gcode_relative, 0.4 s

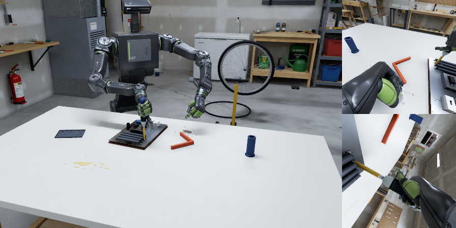R 707 -214 928, 60 -76 -26, 78 63 -4, 0, tips 65 97 78, 21 30 71, 5 29 61, -11 28 56, -27 37 70. L 638 96 857, -17 -61 -77, -98 15 10, 0, tips 21 -44 80, 17 -47 124, 6 -44 74, -10 -40 66, -22 -38 60. Base. Camera 2032 -613 1476, -85 37 -36, 40 92 0

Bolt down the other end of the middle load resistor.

T1 G91 G1 X-0.6 Y2.1 Z0.2 A0.0 B0.0 C0.0 S0.5
